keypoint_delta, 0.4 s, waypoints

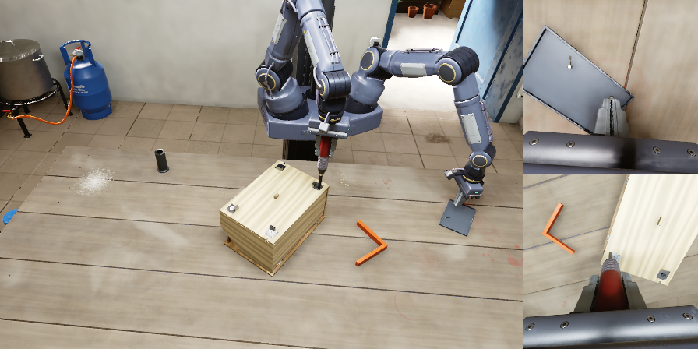R 195 718 897, 0 100 1, -97 0 25, 31. L 729 1010 970, 0 100 0, -1 0 100, 2. Base. Camera 1033, 1 67 74, 100 -1 0

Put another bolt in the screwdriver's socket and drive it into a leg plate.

R499504499492499504511499500 L464468498454496483456494492 B500501500
